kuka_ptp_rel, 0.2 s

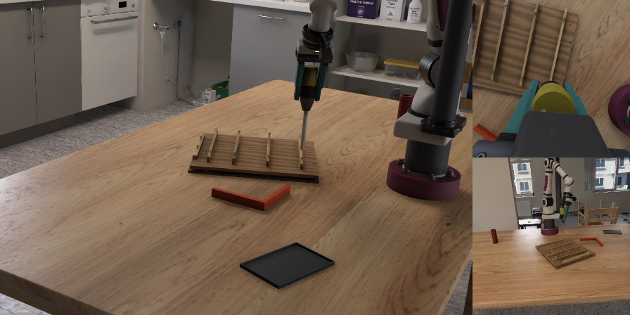R joints -33 5 125 -39 61 88, 282 97 200, 17 -26 -95, -84 -55 0, 38. Camera -309 1557 567, 44 -84 -32, -87 -49 6

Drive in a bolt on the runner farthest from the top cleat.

PTP_REL {A1 -0.11, A2 0.11, A3 0.07, A4 0.01, A5 -0.17, A6 0.24}
GRIP(27.6)
